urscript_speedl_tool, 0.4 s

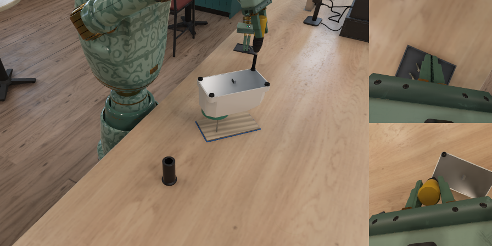R 252 447 951, 28 93 -21, -60 0 -80, 32. L 317 768 1442, -9 89 -45, -98 0 19, 3. Base. Camera 786, 1 66 75, 100 -1 0

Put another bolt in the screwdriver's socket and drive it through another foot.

speedl(in_tool([0.000, 0.000, 0.000, 0.00, 0.00, 0.00]), a=5) # right
rq_move(204) # right
speedl(in_tool([0.000, 0.000, 0.000, 0.00, 0.00, 0.00]), a=5) # left
rq_move(255) # left
set_base([0.000, 0.000, 0.000])
